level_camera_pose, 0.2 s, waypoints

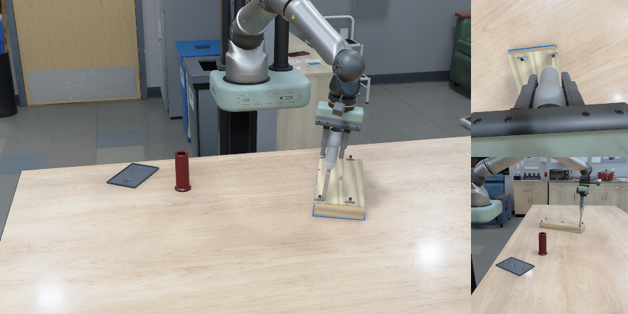R 244 590 1415, -11 99 3, -98 -11 17, 35. Base. Camera 771, 0 39 92, 100 0 0
R561647604489599503402489517035 B500500500

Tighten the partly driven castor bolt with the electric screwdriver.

R561649604490599503402489517001
